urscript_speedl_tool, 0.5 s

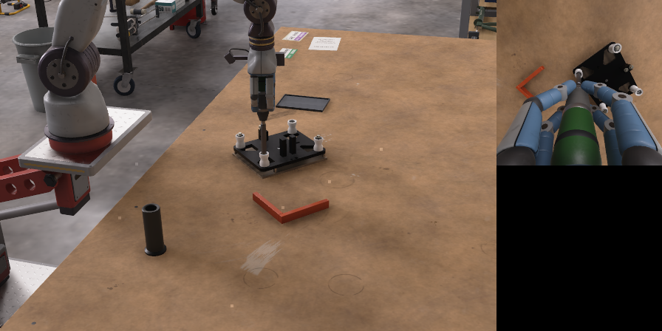R 10 735 1718, 0 100 0, 8 0 100, 6, tips 20 -12 145, 18 11 146, -18 4 145, -18 -7 145. Base. Camera 928, -2 46 89, 100 4 0

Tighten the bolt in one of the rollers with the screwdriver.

speedl(in_tool([-0.003, 0.000, -0.009, 0.00, 0.00, 0.00]), a=5)
rq_move(255)
set_thumb([0.000, 0.000, 0.000])
set_index([0.000, 0.000, 0.000])
set_middle([0.000, 0.000, 0.000])
set_ring([0.000, 0.000, 0.000])
set_base([0.000, 0.000, 0.000])
